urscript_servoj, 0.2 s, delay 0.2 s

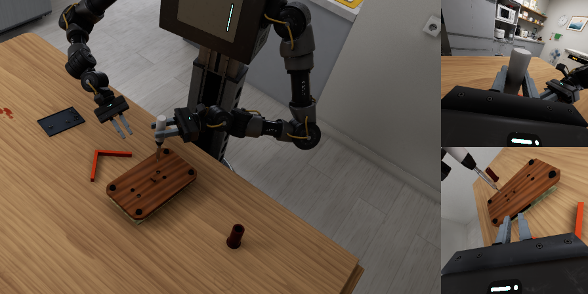R joints 16 42 -43 111 -38 -9 63, 434 -108 138, 31 81 -49, 79 -51 -35, 16. L joints 15 32 -59 123 15 -22 25, 477 30 275, 73 -68 -4, -68 -73 0, 30. Torso joints 835. Base. Camera 1307 457 1250, -66 -17 -73, -42 89 17
servoj([0.2859, 0.7358, -0.7509, 1.9427, -0.6608, -0.1602, 1.0960]) # right
rq_move(218) # right
servoj([0.2590, 0.5547, -1.0274, 2.1484, 0.2595, -0.3912, 0.4310]) # left
rq_move(185) # left
set_torso([0.835])
set_base([0.000, 0.000, 0.0000])

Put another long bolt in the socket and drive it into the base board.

servoj([0.2845, 0.7360, -0.7506, 1.9408, -0.6587, -0.1573, 1.0933]) # right
servoj([0.1987, 0.6061, -1.0075, 2.0587, 0.3013, -0.2536, 0.4437]) # left
rq_move(255) # left
set_base([0.000, 0.000, -0.0006])
